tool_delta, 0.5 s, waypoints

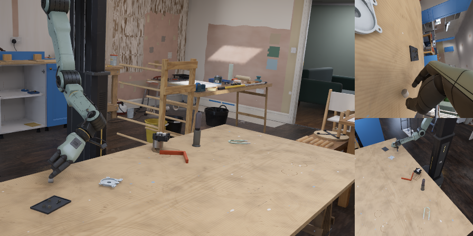R -442 571 1421, -64 77 -2, 2 -1 -100, 20, tips 19 29 148, 20 83 150, 8 52 89, -13 48 80. Base. Camera 615, 1 22 98, 100 -7 0

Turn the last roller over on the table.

R511499524497500495499t500500500i499500500m500500500r500500500 B500500500
